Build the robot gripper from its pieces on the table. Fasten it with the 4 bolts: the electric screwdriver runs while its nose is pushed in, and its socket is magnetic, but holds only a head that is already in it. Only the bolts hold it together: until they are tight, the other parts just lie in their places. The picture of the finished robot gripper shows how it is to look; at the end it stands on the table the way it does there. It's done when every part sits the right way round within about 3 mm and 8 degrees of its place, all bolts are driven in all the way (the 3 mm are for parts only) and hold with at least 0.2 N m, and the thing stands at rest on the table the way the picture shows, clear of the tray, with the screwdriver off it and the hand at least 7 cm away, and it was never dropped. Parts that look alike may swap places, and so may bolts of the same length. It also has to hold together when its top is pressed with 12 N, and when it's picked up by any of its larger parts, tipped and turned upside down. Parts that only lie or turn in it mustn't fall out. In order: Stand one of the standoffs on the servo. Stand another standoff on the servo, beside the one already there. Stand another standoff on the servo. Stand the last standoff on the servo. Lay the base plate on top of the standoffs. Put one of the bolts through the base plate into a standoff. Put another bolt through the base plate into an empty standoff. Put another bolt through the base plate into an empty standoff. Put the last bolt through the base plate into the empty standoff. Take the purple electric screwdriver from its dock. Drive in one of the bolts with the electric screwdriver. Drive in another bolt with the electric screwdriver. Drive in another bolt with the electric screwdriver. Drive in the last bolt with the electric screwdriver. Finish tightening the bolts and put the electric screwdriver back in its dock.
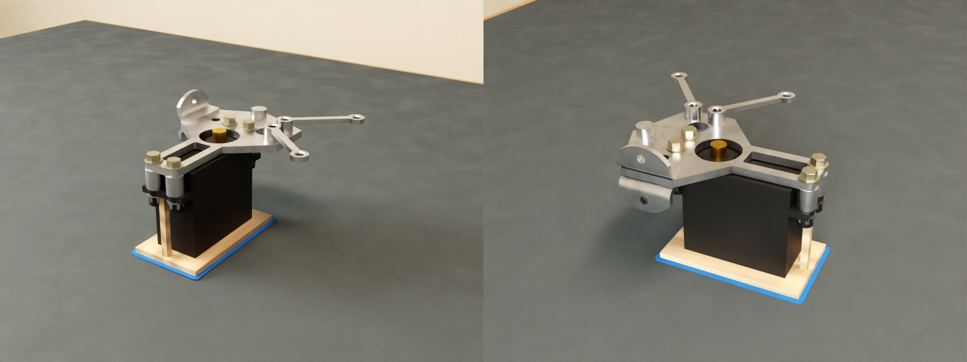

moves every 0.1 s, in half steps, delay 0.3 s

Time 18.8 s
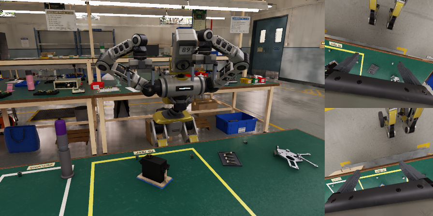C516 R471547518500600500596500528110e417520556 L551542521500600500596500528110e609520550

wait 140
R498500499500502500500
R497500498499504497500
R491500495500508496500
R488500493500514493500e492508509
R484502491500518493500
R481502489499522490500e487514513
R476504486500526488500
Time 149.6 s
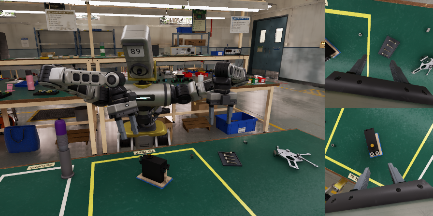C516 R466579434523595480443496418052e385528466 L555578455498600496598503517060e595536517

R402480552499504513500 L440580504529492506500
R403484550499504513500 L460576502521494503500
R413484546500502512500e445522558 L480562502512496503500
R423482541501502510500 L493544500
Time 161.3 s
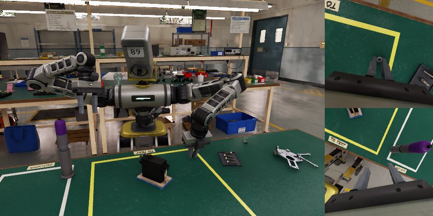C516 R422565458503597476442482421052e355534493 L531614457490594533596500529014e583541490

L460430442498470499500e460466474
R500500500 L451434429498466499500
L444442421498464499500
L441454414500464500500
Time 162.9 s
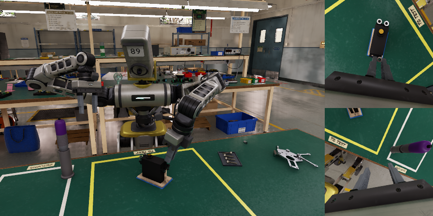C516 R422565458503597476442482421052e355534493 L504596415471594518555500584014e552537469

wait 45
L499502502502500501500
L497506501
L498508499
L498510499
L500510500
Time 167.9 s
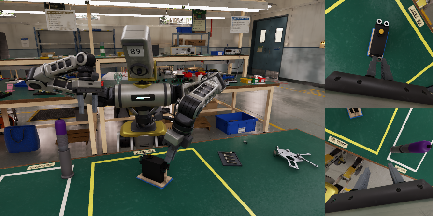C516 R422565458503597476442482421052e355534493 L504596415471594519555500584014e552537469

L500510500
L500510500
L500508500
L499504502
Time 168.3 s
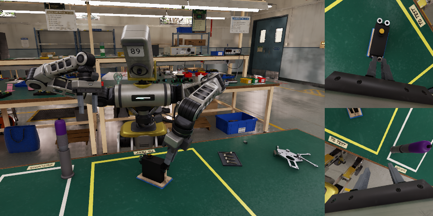C516 R422565458503597476442482421052e355534493 L504598415471594519555500583014e552539469

L499504502
L500506500
L500506500
L500506500
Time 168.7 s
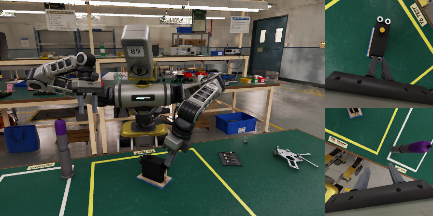C516 R422565458503597476442482421052e355534493 L504599415471594519555500584014e552539469

L502504501
L500500500
hold
hold
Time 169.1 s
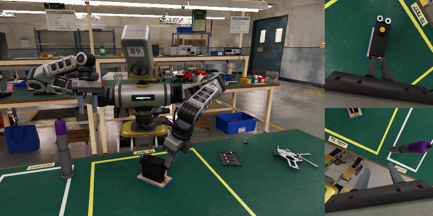C516 R422565458503597476442482421052e355534493 L504600416471594519555500584014e553540469

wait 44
L500500500500500500515
L502500501500500500507
hold
L503492499
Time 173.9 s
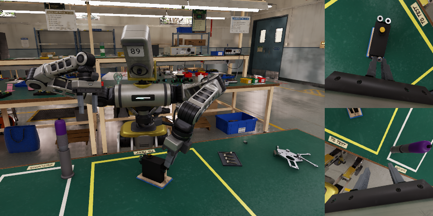C516 R422565458503597476442482421052e355534493 L504600415471594519555500584015e553540469

L504480498
L505476499
L506478497
hold
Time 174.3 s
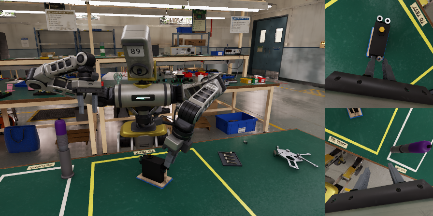C516 R422565458503597476442482421052e355534493 L504599415471594519555500584021e553539469

L501494498
hold
L500500500
hold
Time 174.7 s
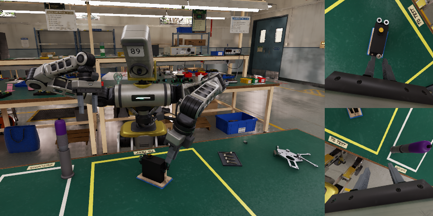C516 R422565458503597476442482421052e355534493 L505595415471594519555500584021e553538469

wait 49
R500496500 L500496500
R500484500e500484500 L500486500e500484500
R500468500e500468500 L500468500e500466500
R500458500e500456500 L499456502e500454500
R500456500e500454500 L500456500e500454500
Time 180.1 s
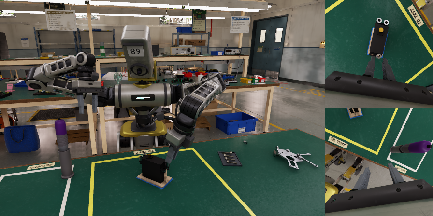C516 R422565458503597476442482421052e355534493 L505595415471594519555500584021e553538469

R500462500e500460500 L500462500e500460500
R500478500 L500478500
hold
hold
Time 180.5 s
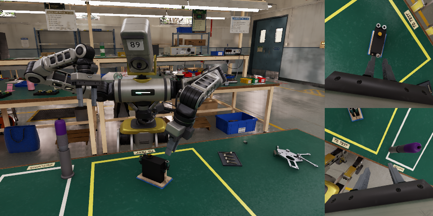C516 R422556458503597476442482421052e355526493 L505587415471594519555500584021e553529469

hold
hold
hold
hold
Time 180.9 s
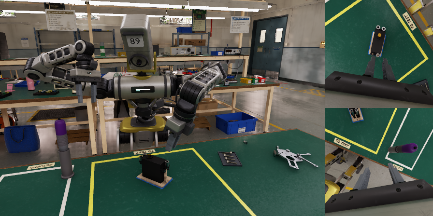C516 R422554458503597476442482421052e355523493 L505584415471594519555500584021e553527469

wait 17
L500494500
L503478502
L512464512
L534458529
L556460547
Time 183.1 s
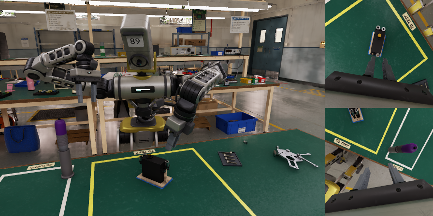C516 R422554458503597476442482421052e355523493 L505583415471594519555500584021e552527469

L570468562e579468558
L576480572500502500505
L579490574498502499500
L582498574495504497500
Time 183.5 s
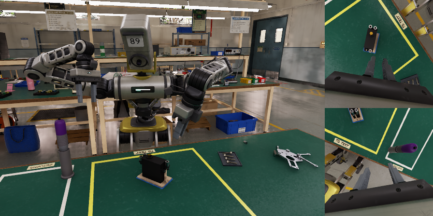C516 R422554458503597476442482421052e355523493 L514575422471594519555500584021e560522475

L586504571485508494500
L588508568477510491500e576514600
L586510567474512489500
L583512567472514488500
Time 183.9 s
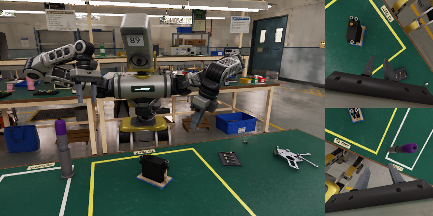C516 R422554458503597476442483421052e355522493 L531573438472595516557503582026e578519491

L582518566470516487500
L585522564470518485504
L591528563467516481500
L594532562468516479500
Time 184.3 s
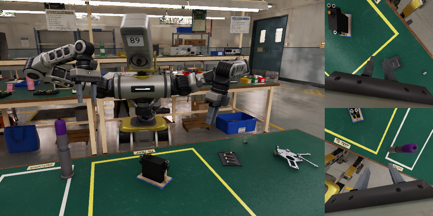C516 R422554458503597476442483421052e355523493 L549575453480598497565515575026e594526513

L590530564468518476500
L586528567469518475500
L584532566467516474500
L584536563468516472500
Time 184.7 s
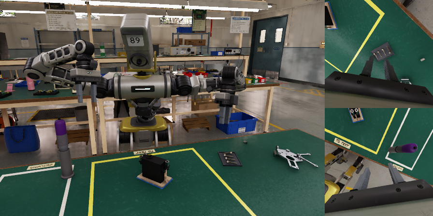C516 R422554458503597476442483421052e355523493 L568581466491597475576523561030e602549538

L582540562467516469500e403604614
L573536554472514469500e399566608
L548524537484508476500
R500500500 L524514519492504486500e461508539
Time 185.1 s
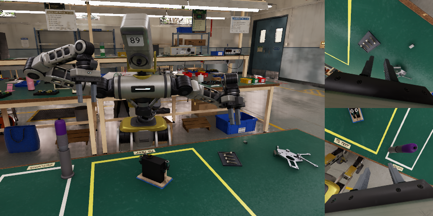C516 R422554458503597476442483421052e355523493 L585588480504587452587521545030e591579562

L516512509493502491500
L513510510495502492500e479500525
L513510510494502494500
L513510510494502494500e480496523
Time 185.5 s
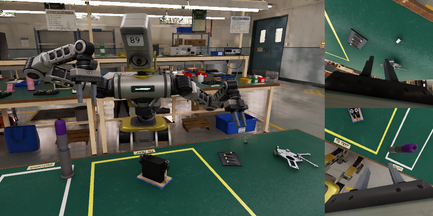C516 R422554458503597476442482421052e355522493 L594593487513580441592513538030e576588578

L514508508494502494500e480488526
L513508510494502494500e481482528
L513510510494502494500e484448544
L513512510494502494500e492394560
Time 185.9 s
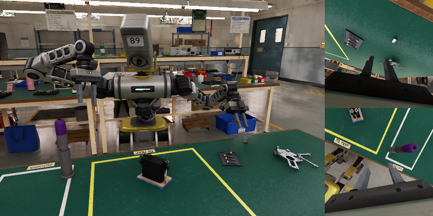C516 R422554458503597476442482421052e355523493 L597595489516576437593510536030e571588583

L511510509495504492500e499352557
L512512507493504491500e501338538
L512516507492502490500e503342515
L513522510492502490500e505370496
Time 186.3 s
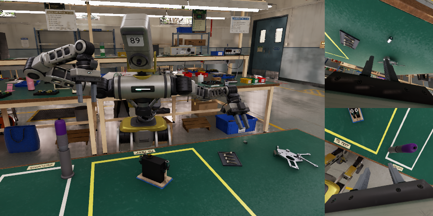C516 R422554458503597476442482421052e355523493 L599597491518573434594507534030e568576593

L513524510492504490500e504412489
L512522507492504490500e503458490
L506524506492502493500e505488496
L501530503e506506497
